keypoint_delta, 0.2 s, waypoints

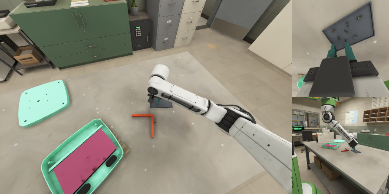R 61 542 334, -1 100 0, 97 1 -25, 30. Base. Head -20 56. Camera 1346, 0 83 56, 100 0 0

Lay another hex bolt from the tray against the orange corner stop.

R500501508501500506498500496
